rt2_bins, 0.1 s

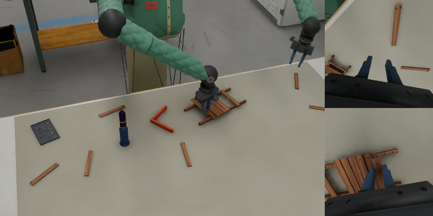R 710 77 56, 4 1 -100, 29 -96 0, 20. L 608 617 150, 11 -25 -96, 69 71 -11, 36. Base. Camera 1988 -552 1357, -70 22 -68, 29 96 1

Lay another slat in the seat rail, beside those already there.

0 128 128 128 128 128 128 218 122 142 116 140 134 141 172 128 128 128
